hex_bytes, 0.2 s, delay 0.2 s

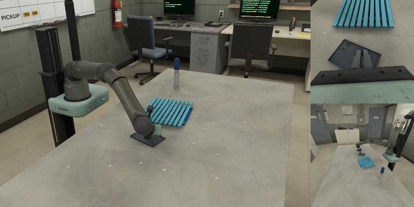R -24 684 1144, 15 60 78, 98 -1 -18, 6. Base. Camera 725, -1 42 91, 100 2 0

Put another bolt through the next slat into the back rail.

9BC7FD922801626828FF7800800800
